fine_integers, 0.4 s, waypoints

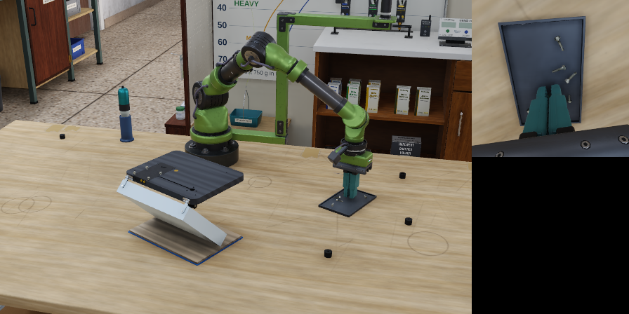R 180 453 23, 0 0 -100, -31 -95 0, 6. Camera 1824 575 840, -88 -24 -40, -26 97 -1
17970,45288,2329,31001,-4968,44,612

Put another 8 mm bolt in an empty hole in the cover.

17762,45546,1515,31007,-4972,48,12
